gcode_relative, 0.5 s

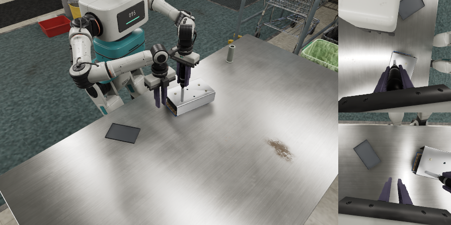R 485 -234 926, 1 1 -100, 34 94 1, 21. L 502 -75 954, 1 0 -100, -100 5 -1, 30. Base. Camera 1008 -952 1745, -39 59 -70, 83 56 1

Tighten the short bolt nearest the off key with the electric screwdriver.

T2 G91 G1 X-24.7 Y11.8 Z32.8 A0.0 B0.0 C0.0 S14.1
